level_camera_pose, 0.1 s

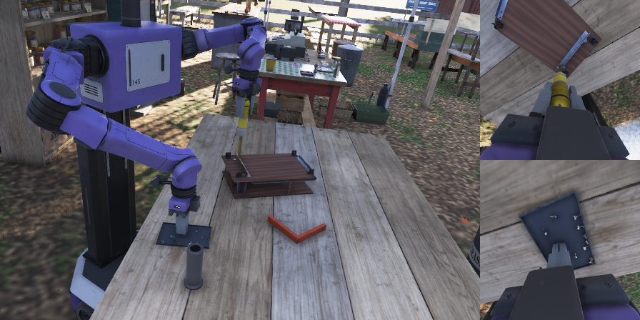R -102 667 857, 0 100 0, -21 0 -98, 2. L 58 424 1233, -1 100 0, -74 0 -67, 34. Base. Camera 685, 4 45 89, 100 -10 0
R474667464500600500479500402002 L514606558499600500426500433034 B500500500

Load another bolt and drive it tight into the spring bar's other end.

R476661466502600501482501402000 L514606558500600500426500433000
